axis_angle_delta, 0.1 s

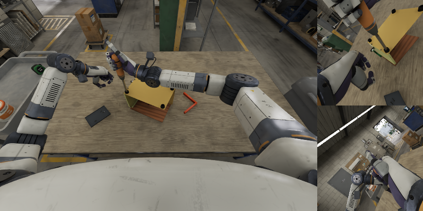R 512 230 420, -37 92 15, 92 35 16, 0, tips 67 94 79, 22 38 74, 5 33 69, -11 30 66, -28 42 74. L 554 286 239, 0 0 -100, -71 70 0, 5, tips 18 -33 106, 18 -61 108, 6 -44 74, -10 -40 66, -21 -39 60. Base. Head 0 58. Camera 119 0 718, 53 0 -85, 0 -100 0

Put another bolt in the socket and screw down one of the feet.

right position: -0.3 0.0 0.0; rotation: -0.87 -0.48 0.06 0.3; thumb: -0.3 0.2 0.0; index: 0.1 0.0 -0.5; middle: 0.0 0.4 -0.6; ring: 0.0 0.3 -0.5; little: 0.0 0.0 -0.2
left position: 0.0 0.0 0.0; gripper: 0.5; thumb: 0.0 0.0 0.0; index: 0.0 -0.1 -0.1; middle: 0.0 0.0 0.0; ring: 0.0 0.0 0.0; little: 0.1 0.0 0.0
